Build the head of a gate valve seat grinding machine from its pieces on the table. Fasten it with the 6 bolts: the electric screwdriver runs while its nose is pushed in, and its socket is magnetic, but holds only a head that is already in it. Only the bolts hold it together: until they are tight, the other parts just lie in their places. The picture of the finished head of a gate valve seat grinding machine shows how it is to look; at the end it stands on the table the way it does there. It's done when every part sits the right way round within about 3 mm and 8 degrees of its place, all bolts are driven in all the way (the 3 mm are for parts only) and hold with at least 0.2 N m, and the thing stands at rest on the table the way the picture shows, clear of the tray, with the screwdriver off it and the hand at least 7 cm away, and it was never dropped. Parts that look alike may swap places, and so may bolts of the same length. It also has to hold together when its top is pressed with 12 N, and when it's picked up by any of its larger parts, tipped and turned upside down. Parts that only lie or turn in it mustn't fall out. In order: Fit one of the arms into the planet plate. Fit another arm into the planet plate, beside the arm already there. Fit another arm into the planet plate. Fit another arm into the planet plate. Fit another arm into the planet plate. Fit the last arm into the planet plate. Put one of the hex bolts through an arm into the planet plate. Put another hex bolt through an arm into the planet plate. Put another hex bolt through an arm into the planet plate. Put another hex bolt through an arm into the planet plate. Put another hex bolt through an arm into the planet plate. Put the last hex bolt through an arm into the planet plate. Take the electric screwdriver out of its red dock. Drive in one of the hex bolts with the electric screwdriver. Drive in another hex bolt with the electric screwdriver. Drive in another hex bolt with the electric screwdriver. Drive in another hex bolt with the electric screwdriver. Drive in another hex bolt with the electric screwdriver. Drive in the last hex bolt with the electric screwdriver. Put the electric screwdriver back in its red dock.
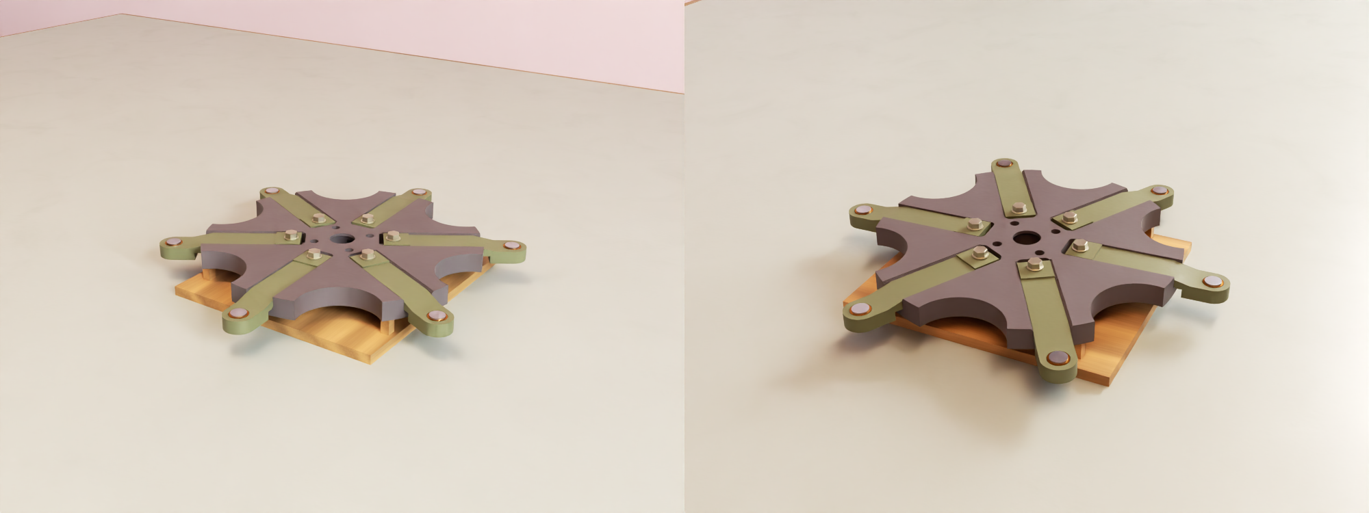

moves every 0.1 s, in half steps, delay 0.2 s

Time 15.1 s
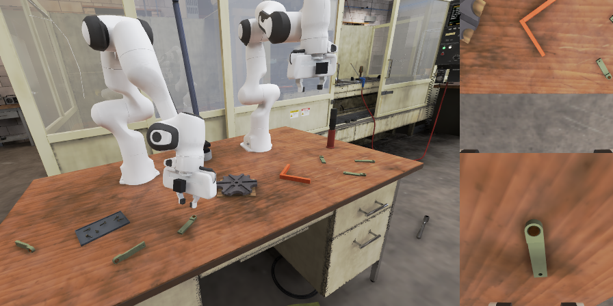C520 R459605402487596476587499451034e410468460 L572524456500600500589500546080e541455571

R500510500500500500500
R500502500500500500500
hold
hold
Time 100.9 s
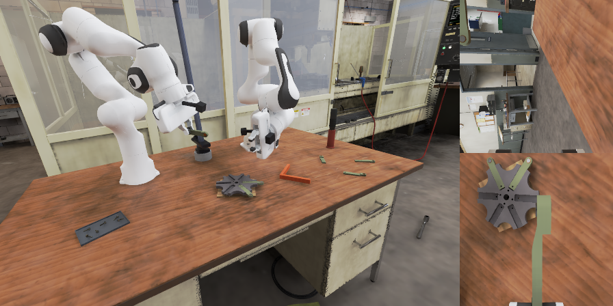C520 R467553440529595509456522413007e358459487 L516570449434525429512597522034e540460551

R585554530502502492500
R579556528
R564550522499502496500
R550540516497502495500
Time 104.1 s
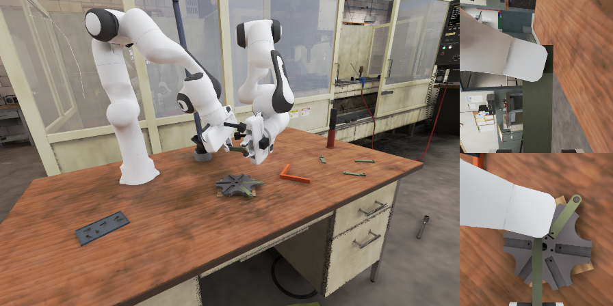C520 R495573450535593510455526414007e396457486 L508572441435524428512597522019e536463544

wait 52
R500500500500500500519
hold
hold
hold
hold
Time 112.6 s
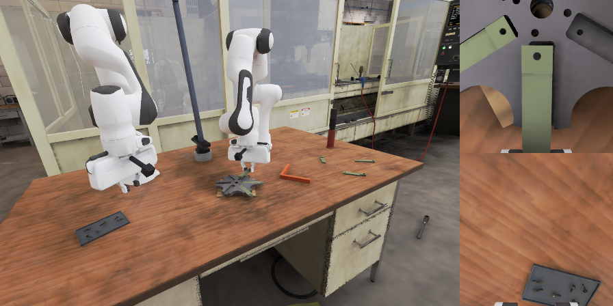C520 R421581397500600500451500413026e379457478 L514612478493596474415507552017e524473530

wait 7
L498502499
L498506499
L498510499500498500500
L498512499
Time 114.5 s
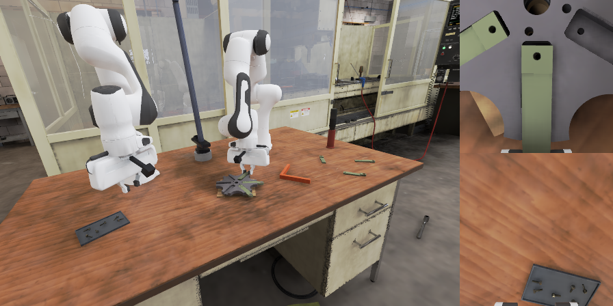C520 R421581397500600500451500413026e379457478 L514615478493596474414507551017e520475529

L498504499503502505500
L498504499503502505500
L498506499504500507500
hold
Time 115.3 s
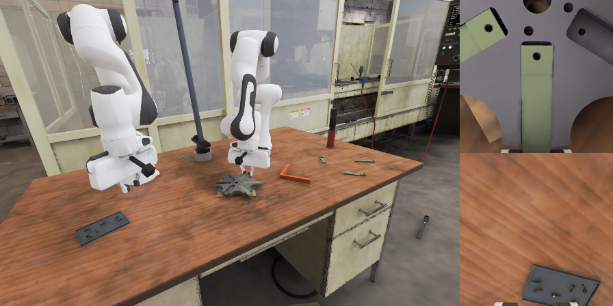C520 R421581397500600500451500413026e379457478 L513616478488597478414501551017e529475525

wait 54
L500500500500500500514
L500500500500500500512
hold
hold
hold
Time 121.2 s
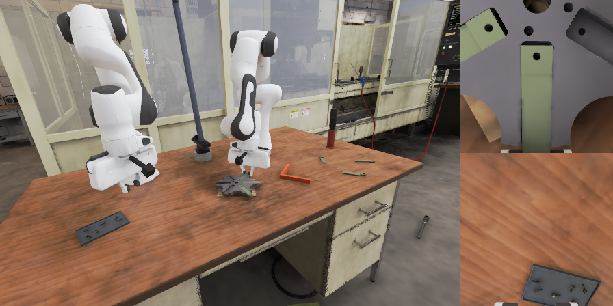C520 R421581397500600500451500413026e379457478 L513616478488597478414501551026e528475525

L498488499500502500500
L498466501500502500504
L514456518497520495500
L540460544494546490500
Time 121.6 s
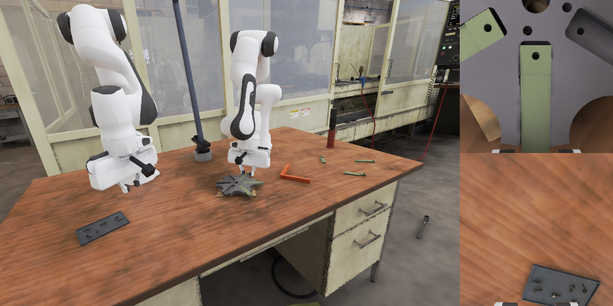C520 R421581397500600500451500413026e379457478 L513614478488597478414501552029e531474527

L556470559494564486500
L558480560492572483500
L557488555492574483500
L556490551492572483500
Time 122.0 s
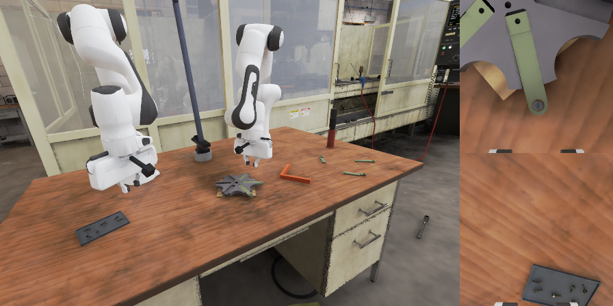C520 R421581397500600500451500413026e379457478 L522606487488597478439510579033e538465538

L556492547495572482500
L555492542495572482500
L554492538495570482500
L553490533494570484500
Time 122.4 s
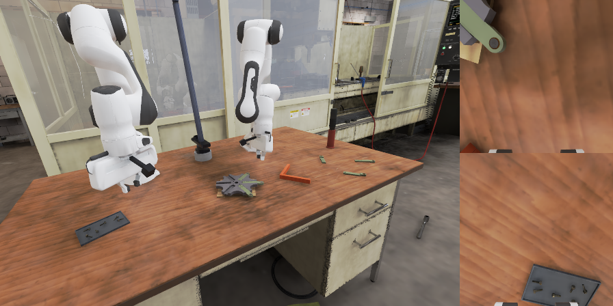C520 R421581397500600500451500413026e379457478 L534604497488597480492520598033e538460551

L553492533496570484500
L556494530496570484500
L556494524496572484500
L556494522496572484500
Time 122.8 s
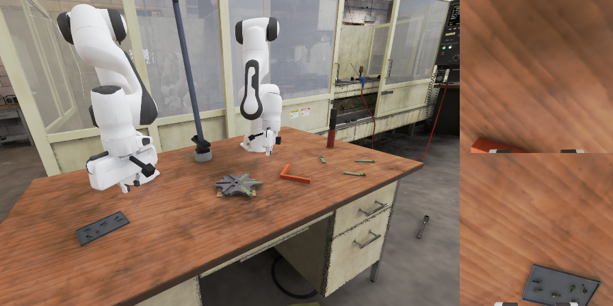C520 R421581397500600500451500413026e379457478 L545602505489598482547521586033e536457560

L557496518496572484500
L558496516496572484500
L559496512495572486500e501500504
L558496510497572487500
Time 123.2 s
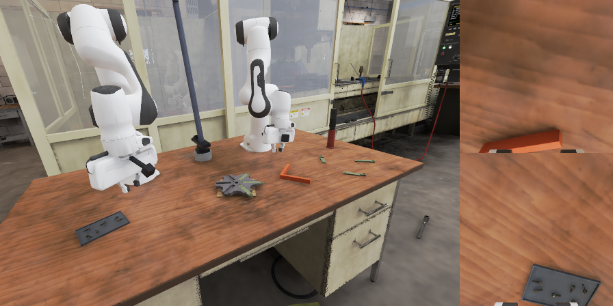C520 R421581397500600500451500413026e379457478 L557601509491598485587516546033e537456564

L559498506497572487500
L559498504497572487500
L558500499497572487500
L557500495497572489500
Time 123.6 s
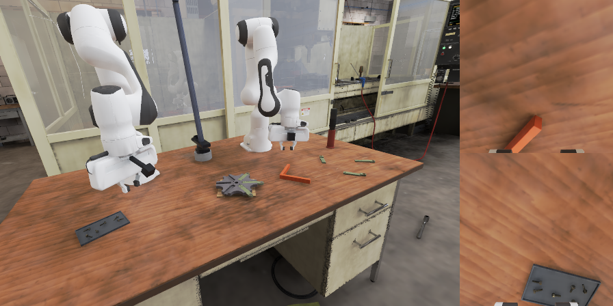C520 R421581397500600500451500413026e379457478 L570601511492599487599507492033e540456564

L559498489499572489500
L561498488499572489500
L561500484499572489500
L560500479499572489500
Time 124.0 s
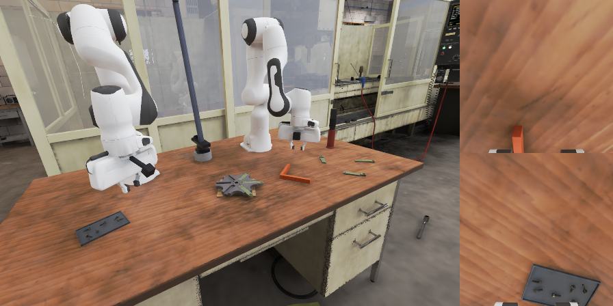C520 R421581397500600500451500413026e379457478 L583600510494599490580499440033e547457562

L561498473500572492500
L563498468500572494500
L563498461501572496500
L562500457502572501500
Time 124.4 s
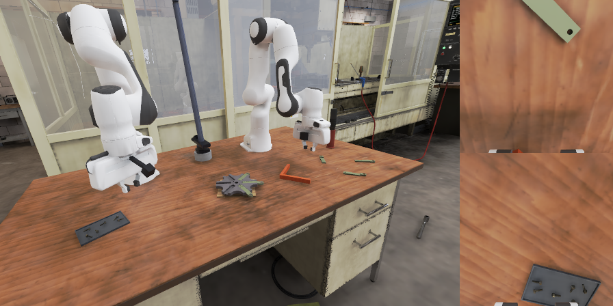C520 R421581397500600500451500413026e379457478 L596600505495600493535495407033e557459559

L565502452503572505500
L569504446504572509500e568530477
L567506438506558514500
L565508429507536519500
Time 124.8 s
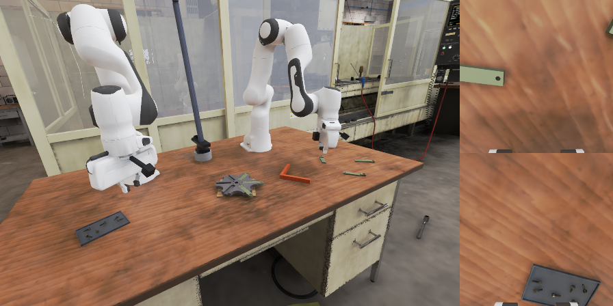C520 R421581397500600500451500413026e379457478 L610601495491600499480498402033e569464554

L559510423509518519500
L554514424510506517500
L540520438508500510500
L525526461503498505500
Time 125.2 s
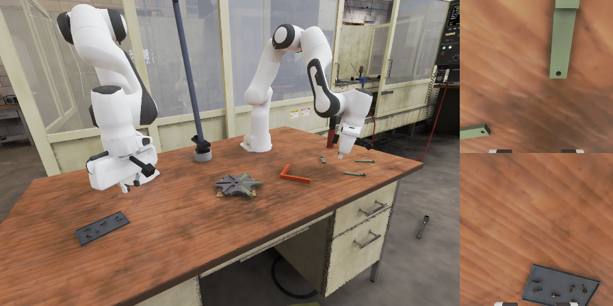C520 R421581397500600500451500413026e379457478 L624603480479597510456500410033e584475545

L512522480499498502500
L506518493
hold
L500504500
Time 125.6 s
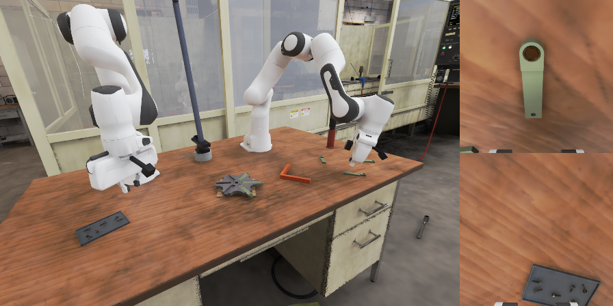C520 R421581397500600500451500413026e379457478 L628607473475596513456500410033e589482541

hold
hold
hold
hold
hold
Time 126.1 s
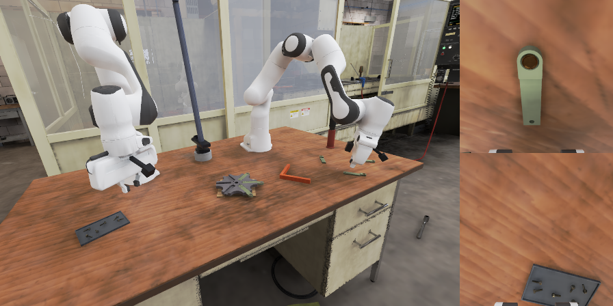C520 R421581397500600500451500413026e379457478 L629608472475596512457500410033e589482541

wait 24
L500502500
L506518500
L515534500
L512542501
L507538498
L501528496
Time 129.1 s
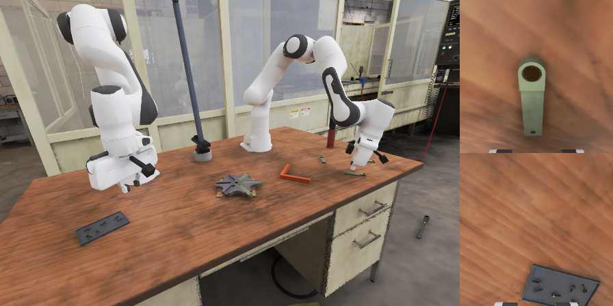C520 R421581397500600500451500413026e379457478 L630613473475596512457500410033e592486540

L500518500
L500510500500500500500
L500508500
hold
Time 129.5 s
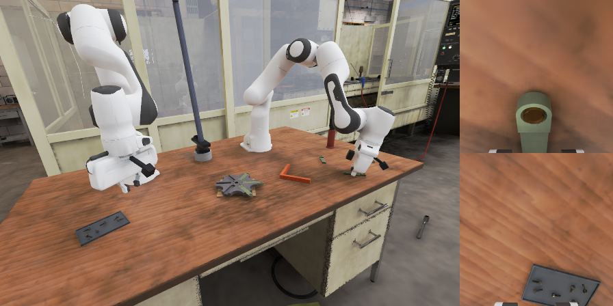C520 R421581397500600500451500413026e379457478 L631618472475596512457500410033e594489538

hold
L500500500500500500466
hold
hold
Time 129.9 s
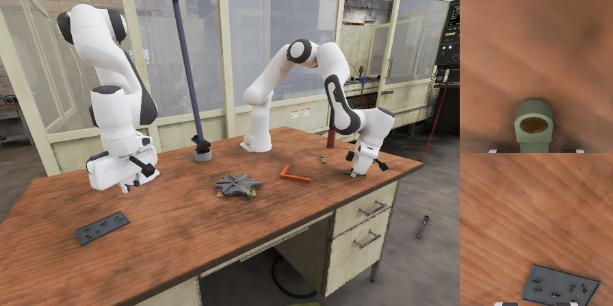C520 R421581397500600500451500413026e379457478 L631619472475596512457500410033e594489538

hold
hold
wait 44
R516498494500498500500 L499482502
R537494487500496500508 L498460501500496500500
